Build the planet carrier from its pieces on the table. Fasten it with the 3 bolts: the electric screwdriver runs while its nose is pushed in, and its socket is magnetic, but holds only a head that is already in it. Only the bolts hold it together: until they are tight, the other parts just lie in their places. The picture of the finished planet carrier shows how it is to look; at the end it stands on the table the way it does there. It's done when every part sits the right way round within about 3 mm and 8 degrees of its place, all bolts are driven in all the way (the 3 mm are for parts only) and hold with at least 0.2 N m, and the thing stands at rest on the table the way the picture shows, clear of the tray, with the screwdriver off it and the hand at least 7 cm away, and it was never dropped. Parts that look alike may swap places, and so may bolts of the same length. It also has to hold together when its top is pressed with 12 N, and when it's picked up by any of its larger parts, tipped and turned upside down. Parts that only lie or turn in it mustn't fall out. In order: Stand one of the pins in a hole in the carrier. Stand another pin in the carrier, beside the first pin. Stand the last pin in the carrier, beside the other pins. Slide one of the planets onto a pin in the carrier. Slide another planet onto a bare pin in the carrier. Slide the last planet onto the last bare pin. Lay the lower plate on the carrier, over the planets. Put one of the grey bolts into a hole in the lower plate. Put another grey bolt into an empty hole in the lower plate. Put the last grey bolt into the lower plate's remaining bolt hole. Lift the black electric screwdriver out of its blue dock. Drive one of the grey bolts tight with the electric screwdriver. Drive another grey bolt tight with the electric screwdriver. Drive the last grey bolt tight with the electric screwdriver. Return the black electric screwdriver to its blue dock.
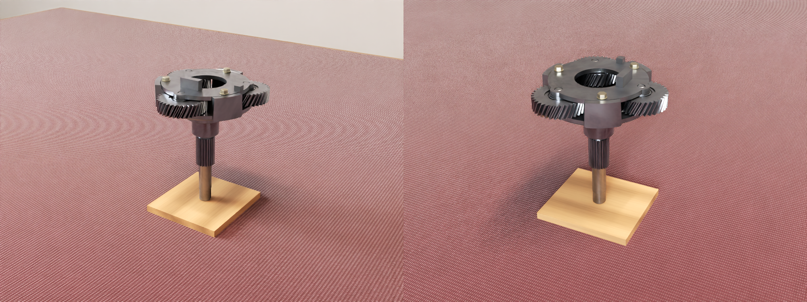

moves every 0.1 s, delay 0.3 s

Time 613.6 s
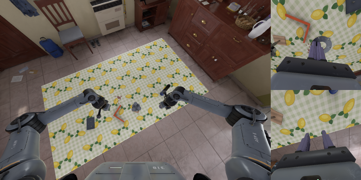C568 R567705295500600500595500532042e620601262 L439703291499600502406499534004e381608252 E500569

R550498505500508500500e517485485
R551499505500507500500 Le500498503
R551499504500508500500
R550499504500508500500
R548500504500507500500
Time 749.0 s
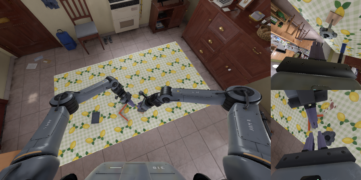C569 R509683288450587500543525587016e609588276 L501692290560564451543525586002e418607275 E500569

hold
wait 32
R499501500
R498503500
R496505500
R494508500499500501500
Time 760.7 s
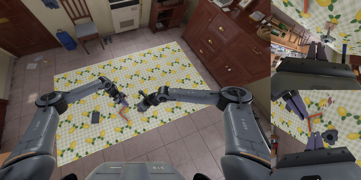C569 R508686289453588499559532574006e607591276 L484694290554572456553511584009e406602273 E500569

R500505501493516496500e492502503 L463517492513512502500
R501505501493516496500 L463517492512513503500
R502505502494516495500 L464517494513513503500
R501506501494516495500 L463518493512512503500
R500505501494516496500 L463517492511512503500
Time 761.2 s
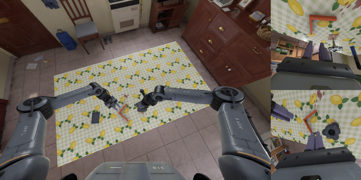C569 R508689289461592499581535547006e602593277 L464704285544583466571491570024e394599267 E500569

R501505501494516496500 L463517493511513504500
R501505500495516495500 L463517493511514504500
R500505501495517495500 L463517492511514504500
R500505502495517496500 L462517493511514505500e488495490
R501505501496517496500 L462516493510514505500
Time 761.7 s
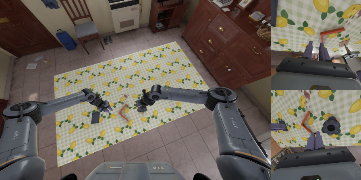C569 R509693290469595499594531512006e597597278 L441715281530593478588482545024e384596259 E500569

R501505501496517495500 L463515493509514505500
R500505501496517495500 L463516492509514506500
R501505501496517496500 L462517493509514506500
R502505501496517496500 L463517492508514506500
R501505501497517495500 L463516493508514507500
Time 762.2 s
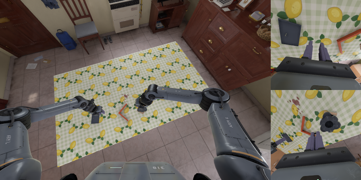C569 R510695291476597500595523481006e594600278 L422723278518598489597484518024e379594254 E500569

R500505502498517495500 L466514494507513507500
R500505501498517496500e490503501 L472512494506511505500e495504489
R501505501498517496500 L481508496504507503500
R502505501498517496500 L488505498502504503500
R501505501498517496500 L496502500
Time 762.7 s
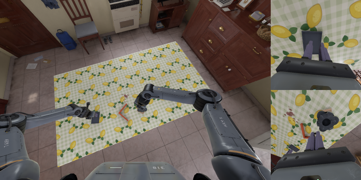C569 R510698291485599500584512446006e588604279 L400732274504600502599496487024e375595247 E500569

R501505501498517495500
R500505501499517495500 L500500499
R500505501499517496500
R501506501499516496500
R501509501500514496500
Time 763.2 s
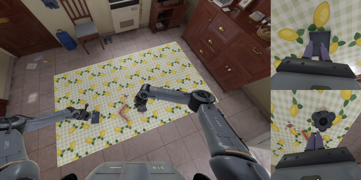C569 R511700292493600500564504424006e583606278 L396734272501600505598500482024e374596246 E500569

R500513501500511497500
R500515500500507499500
R500512500
R501508500
R500504500
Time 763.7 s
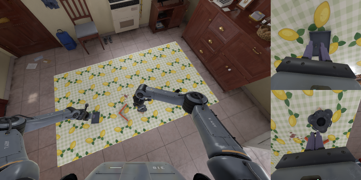C569 R511705292500600499541500409006e578610277 L396734272501600505598500482024e374596246 E500569

R500501500500500500500
hold
hold
R500500500
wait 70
R500501500
R500504500501500500500
R500506500502500500500
R500506500502500500500
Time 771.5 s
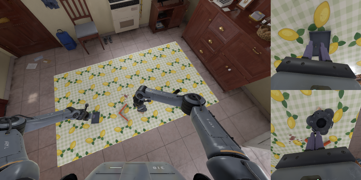C569 R511709292500600500538500408006e577612276 L396734272501600505598500482024e374596246 E500569

R500505500
hold
hold
hold
hold
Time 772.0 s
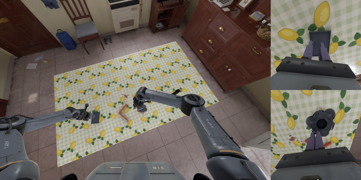C569 R511712292500600502538502408006e577613275 L396734272501600505598500482024e374596246 E500569

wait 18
R500501500
R501502501
R501502500
R501501500
hold
hold
R500500501
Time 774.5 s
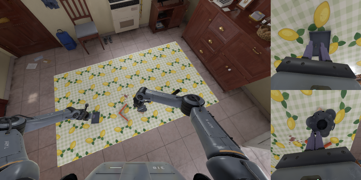C569 R511712292500600502538502408006e577613275 L396734272501600505598500482024e374596246 E500569

hold
R500500500
R500501499
hold
hold
hold
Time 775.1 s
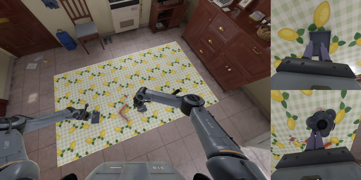C569 R511712293500600502538502408006e577613275 L396734272501600505598500482024e374596246 E500569

hold
hold
hold
hold
R500501501
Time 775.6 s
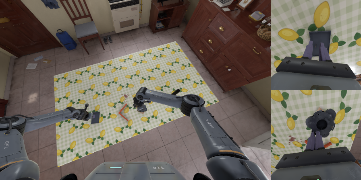C569 R511713292500600502538502408006e577613275 L396734272501600505598500482024e374596246 E500569

hold
R500501500
hold
hold
hold
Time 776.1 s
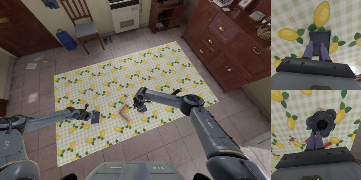C569 R511713293500600502538502408006e577613275 L396734272501600505598500482024e374596246 E500569

hold
hold
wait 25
R500500500501500500514
R500500500501500500505
hold
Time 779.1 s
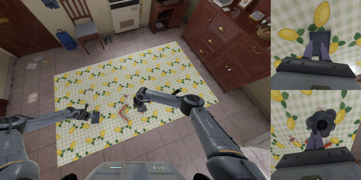C569 R511713293500600502538502408006e576613275 L396734272501600505598500482024e374596246 E500569

hold
hold
hold
hold
hold
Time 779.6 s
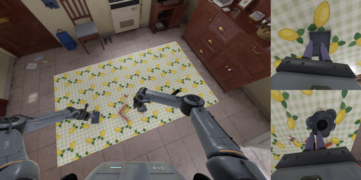C569 R511713293500600503538503408011e577613275 L396734272501600505598500482024e374596246 E500569

hold
hold
hold
hold
hold
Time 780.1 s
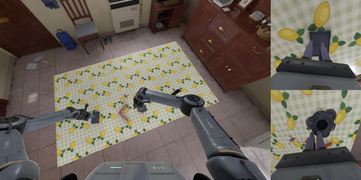C569 R511713293500600503538503408011e577613275 L396734272501600505598500482024e374596246 E500569

hold
hold
hold
hold
hold
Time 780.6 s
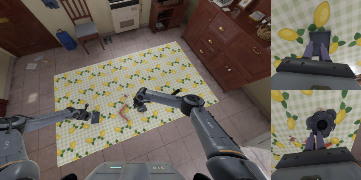C569 R511713293500600503538503408011e577613275 L396734272501600505598500482024e374596246 E500569

hold
hold
hold
hold
hold
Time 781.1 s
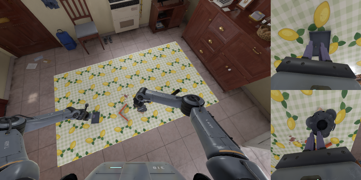C569 R511713293500600503538503408011e577613275 L396734272501600505598500482024e374596246 E500569

hold
hold
hold
hold
hold
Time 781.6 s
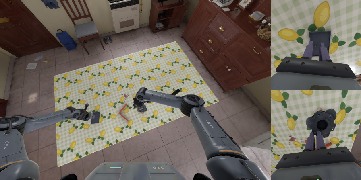C569 R511713293500600503538503408011e577613275 L396734272501600505598500482024e374596246 E500569

hold
hold
hold
hold
hold
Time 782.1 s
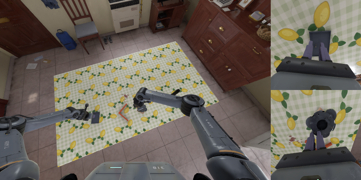C569 R511713293500600503538503408011e577613275 L396734272501600505598500482024e374596246 E500569

hold
hold
hold
hold
hold
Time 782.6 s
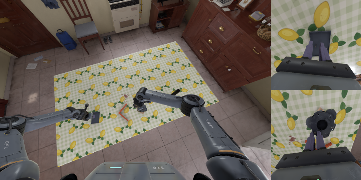C569 R511713293500600503538503408011e577613275 L396734272501600505598500482024e374596246 E500569

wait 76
L500500500500501500485
L500501500500502500500
L501503500500503500500
L502507499500504500500
L503510499500505500500
L502511500501504500500
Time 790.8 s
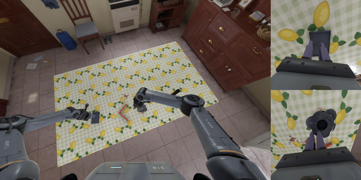C569 R511713293500600503538503408011e577613275 L396735272501600504598500479024e375596246 E500569

L501511501501503500500
L500509500
L500505500
L500502501
L500501500
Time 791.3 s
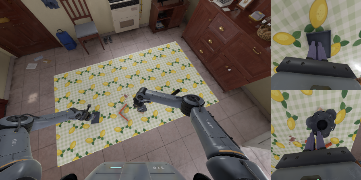C569 R511713293500600503538503408011e577613275 L397740272502600505596500473009e377600247 E500569

hold
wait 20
L500501500
L500502500
L501502500
hold
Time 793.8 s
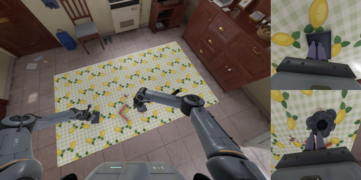C569 R511713293500600503538503408011e577613275 L397741272502600505596500473009e378601248 E500569

L500501500500500500491
hold
hold
hold
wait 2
L501501500500500500500
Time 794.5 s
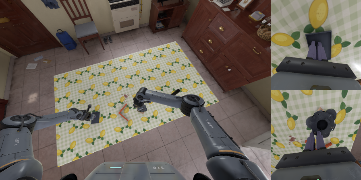C569 R511713293500600503538503408011e577613275 L397742272502600505596500473002e379602248 E500569

hold
hold
hold
hold
hold
hold
L500501500
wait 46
R500499500
R500496500 L500498500
R501492500 L501493500
R501485501 L502486501500499500500
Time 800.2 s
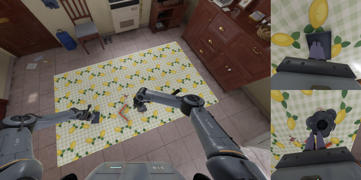C569 R511713293500600503538503408011e577613275 L397742272502600505596499473002e379602248 E500569

R500479501500499501500 L506480503499498499500
R500479502500496501500 L513478506498495497500
R500481502500493501500 L522480509497491495500
R500486502501489502500 L531483511496488494500
R500490503502485502505e508489505 L538485514495486492500
